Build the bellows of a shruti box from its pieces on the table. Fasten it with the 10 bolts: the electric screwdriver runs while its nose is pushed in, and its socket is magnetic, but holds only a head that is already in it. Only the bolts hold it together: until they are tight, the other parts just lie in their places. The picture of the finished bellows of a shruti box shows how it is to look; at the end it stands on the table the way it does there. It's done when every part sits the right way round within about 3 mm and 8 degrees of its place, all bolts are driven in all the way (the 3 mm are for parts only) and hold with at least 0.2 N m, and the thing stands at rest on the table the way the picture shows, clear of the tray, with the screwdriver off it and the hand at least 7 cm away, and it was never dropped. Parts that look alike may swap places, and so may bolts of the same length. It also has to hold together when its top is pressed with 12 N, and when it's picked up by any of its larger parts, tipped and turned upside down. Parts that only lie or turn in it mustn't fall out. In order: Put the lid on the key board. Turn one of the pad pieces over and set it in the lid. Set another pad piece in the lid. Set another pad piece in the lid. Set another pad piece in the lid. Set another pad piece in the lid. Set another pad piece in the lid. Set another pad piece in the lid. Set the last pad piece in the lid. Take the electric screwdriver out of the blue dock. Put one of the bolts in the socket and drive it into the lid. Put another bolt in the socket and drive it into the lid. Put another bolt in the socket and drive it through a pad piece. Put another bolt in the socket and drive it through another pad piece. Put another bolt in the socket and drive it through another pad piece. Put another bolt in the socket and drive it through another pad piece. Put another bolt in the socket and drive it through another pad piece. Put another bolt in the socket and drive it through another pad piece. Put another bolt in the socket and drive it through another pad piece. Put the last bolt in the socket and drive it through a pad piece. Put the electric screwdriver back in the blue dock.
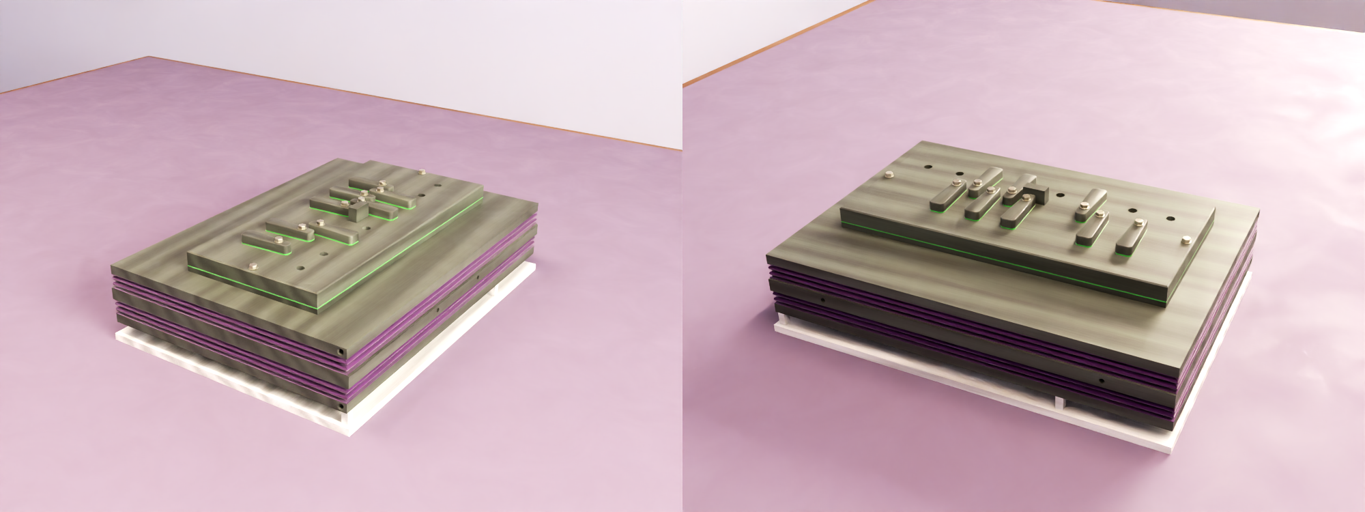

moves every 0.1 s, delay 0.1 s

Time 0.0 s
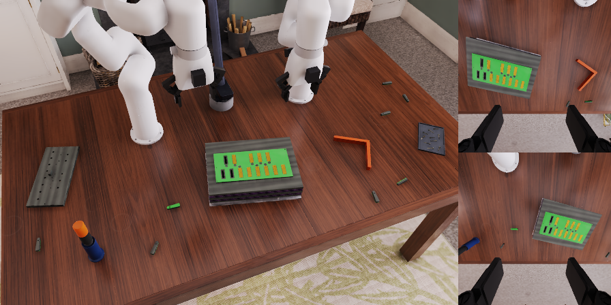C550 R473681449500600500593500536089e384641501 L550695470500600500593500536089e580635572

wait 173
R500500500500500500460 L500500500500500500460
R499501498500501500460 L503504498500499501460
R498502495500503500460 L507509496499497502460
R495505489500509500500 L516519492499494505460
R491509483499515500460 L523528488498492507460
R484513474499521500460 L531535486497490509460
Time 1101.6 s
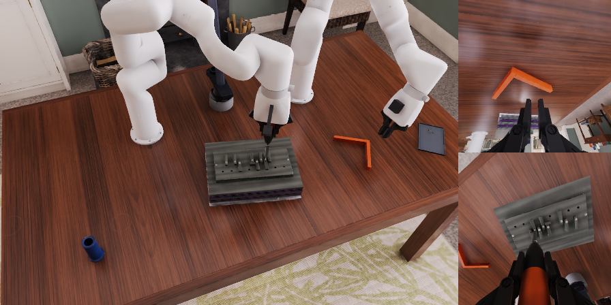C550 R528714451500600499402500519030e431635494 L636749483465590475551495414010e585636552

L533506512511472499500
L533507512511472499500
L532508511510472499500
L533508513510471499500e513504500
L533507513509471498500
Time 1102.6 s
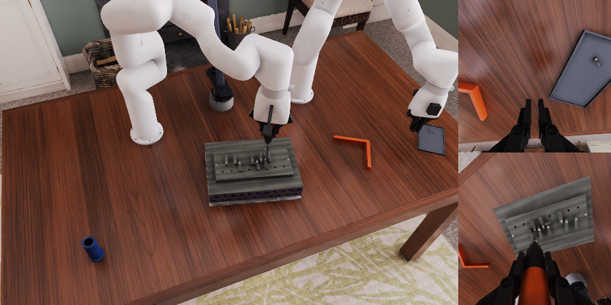C550 R528714451500600499402500519030e431635494 L670756497490598483599510502010e597640550

L530508512504471497500
L531510513504471497500
L533509512503471496500
L531510511501472496500
L530511512500473496500
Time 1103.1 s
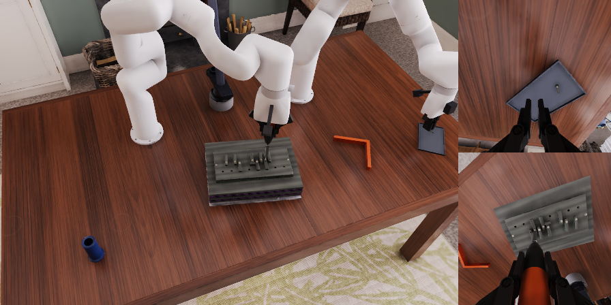C550 R528714451500600499402500519030e431635494 L687760504504599488585504552010e603643547

L524512509500478497500e513509495
L517512506500485497500
L509510503500492498500
L503506501500497499500
hold
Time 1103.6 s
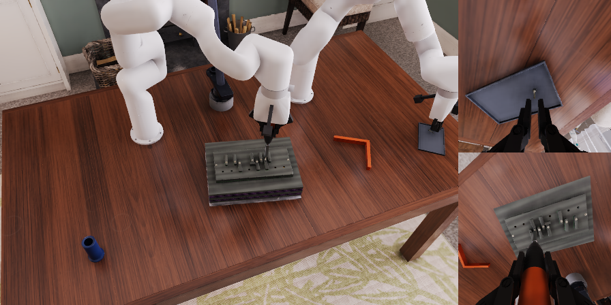C550 R528714451500600499402500519030e431635494 L696766507511599490566500575010e609647544

hold
hold
L500500500
hold
hold
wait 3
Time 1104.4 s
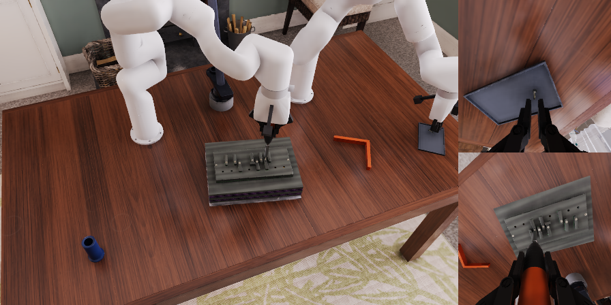C550 R528714451500600499402500519030e431635494 L696766507511599490566500575010e609647544

hold
hold
hold
hold
hold
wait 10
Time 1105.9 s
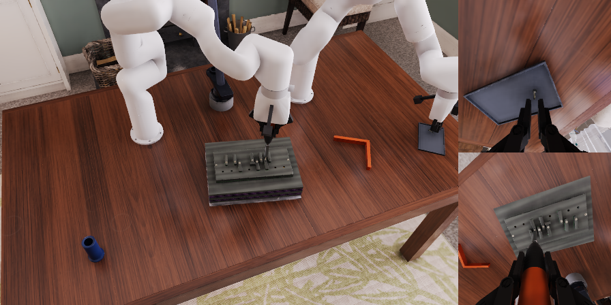C550 R528714451500600499402500519030e431635494 L696766507511599490566500575010e609647544

hold
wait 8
L500501500500503500500
L500503499500505500500
L500505499
L500506499
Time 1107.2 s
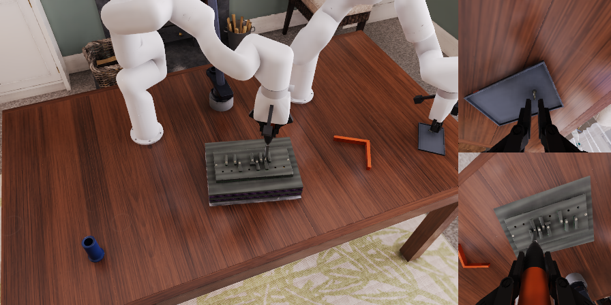C550 R528714451500600499402500519030e431635494 L696767507511599489569500572010e610648544

L500506501
L500506501
L500505500
L500505500
L500504500
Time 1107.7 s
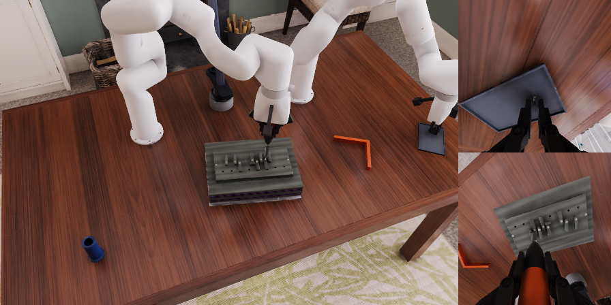C550 R528714451500600499402500519030e431635494 L696770507511599489570500572010e611649543

L500504500
L500500500
hold
hold
hold
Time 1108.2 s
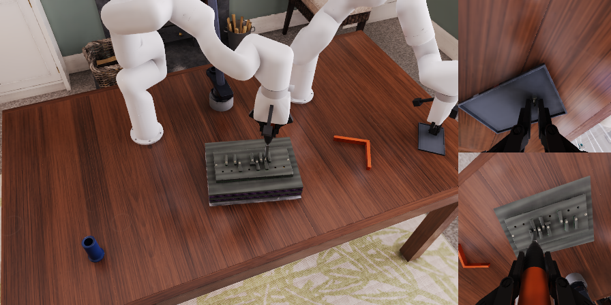C550 R528714451500600499402500519030e431635494 L696770507511599489570500572010e611649543

hold
L500500500500500500495
L500500500500500500495
L500500500500500500490
hold
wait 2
